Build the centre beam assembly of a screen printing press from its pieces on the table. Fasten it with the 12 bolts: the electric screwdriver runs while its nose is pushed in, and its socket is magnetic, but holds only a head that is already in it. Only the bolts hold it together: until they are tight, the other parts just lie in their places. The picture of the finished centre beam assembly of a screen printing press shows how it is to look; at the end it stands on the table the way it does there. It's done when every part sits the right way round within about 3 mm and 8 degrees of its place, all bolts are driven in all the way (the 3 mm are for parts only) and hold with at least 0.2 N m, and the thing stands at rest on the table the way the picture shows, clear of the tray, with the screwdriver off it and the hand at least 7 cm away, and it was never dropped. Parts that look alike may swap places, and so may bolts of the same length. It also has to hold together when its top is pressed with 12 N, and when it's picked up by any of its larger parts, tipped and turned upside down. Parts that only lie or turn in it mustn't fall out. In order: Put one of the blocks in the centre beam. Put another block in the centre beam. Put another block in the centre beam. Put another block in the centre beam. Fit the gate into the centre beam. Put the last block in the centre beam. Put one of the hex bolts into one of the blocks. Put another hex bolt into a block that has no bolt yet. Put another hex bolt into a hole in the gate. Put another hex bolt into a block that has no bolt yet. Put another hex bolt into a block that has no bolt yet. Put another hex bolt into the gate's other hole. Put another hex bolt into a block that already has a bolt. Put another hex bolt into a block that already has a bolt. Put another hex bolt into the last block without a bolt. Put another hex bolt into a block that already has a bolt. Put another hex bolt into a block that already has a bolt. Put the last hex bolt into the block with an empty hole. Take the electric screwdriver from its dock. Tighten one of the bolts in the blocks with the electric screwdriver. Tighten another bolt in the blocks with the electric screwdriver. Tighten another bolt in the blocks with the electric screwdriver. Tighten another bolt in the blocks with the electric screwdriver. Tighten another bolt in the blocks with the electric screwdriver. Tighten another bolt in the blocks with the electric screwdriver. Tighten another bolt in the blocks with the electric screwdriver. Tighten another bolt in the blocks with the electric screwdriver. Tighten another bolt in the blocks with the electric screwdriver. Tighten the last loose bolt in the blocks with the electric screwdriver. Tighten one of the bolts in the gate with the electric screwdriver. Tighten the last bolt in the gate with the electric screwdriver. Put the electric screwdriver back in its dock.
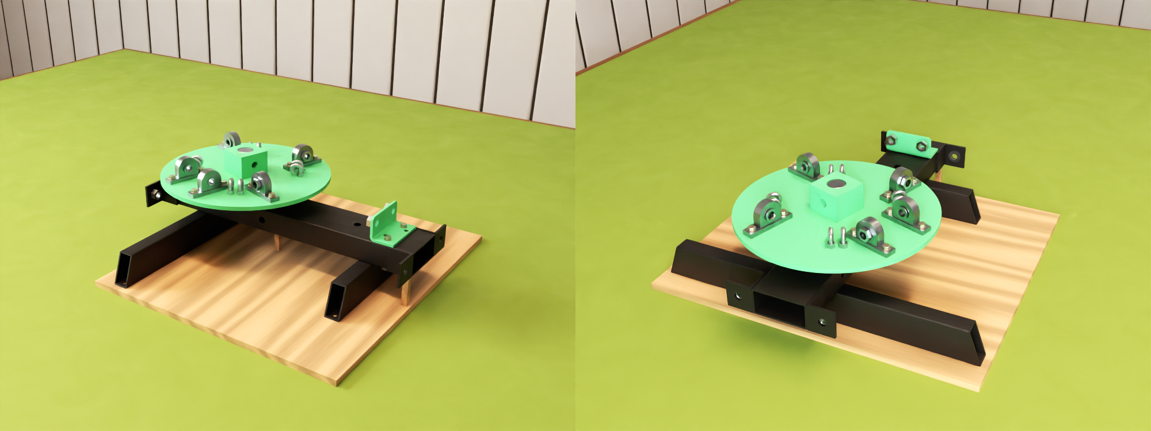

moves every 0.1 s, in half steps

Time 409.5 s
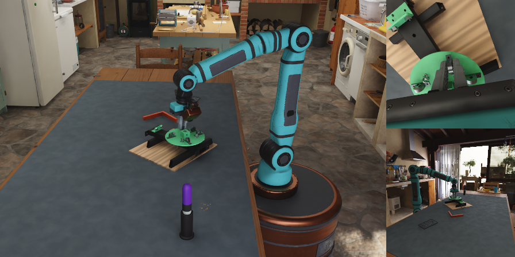C526 R489690648494600507582500558012

R502500501
hold
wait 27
R502498501498500499514
R502500501498500499506
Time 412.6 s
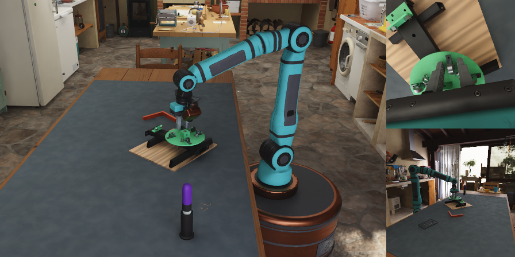C526 R489690648495600507582500558026

hold
R502498501
hold
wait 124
R502486501
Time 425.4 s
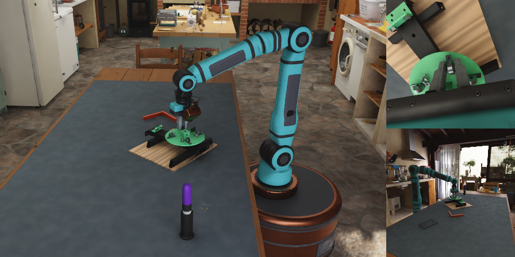C526 R489691648495600506582500558018

R502466501
R501450508500502500500
R501442523498506499500
R500454546493514495505
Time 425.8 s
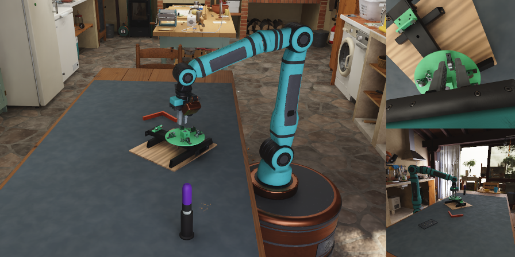C526 R489684649495600506582500557018

R500476575486526493500
R500494598481534490500
R505504615477538488500
R506508624476540489500
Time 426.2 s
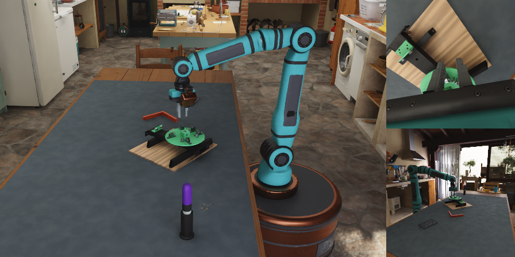C526 R489682666502600495592501540023

R505510626476538491500
R500512629477538493503
R498512632477538494500
R496514632478538496500
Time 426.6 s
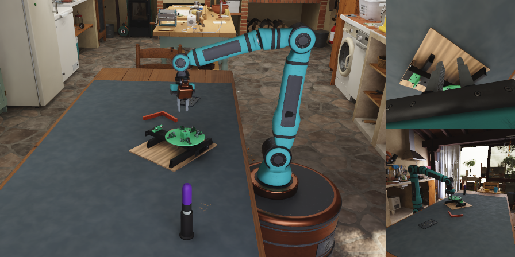C526 R489684687503598480598501519026

R497514633478536497500
R499516632478536498500
R501516633478534498500
R502516634478534499500
